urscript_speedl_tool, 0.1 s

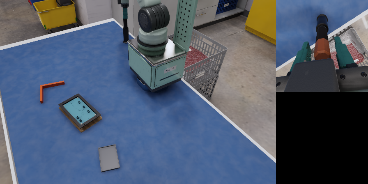R -89 636 1428, -1 100 -1, -9 1 100, 52. Camera 1602, 0 69 72, 100 0 0

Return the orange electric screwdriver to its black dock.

speedl(in_tool([0.008, 0.001, -0.134, 0.00, 0.00, 0.00]), a=5)
rq_move(113)
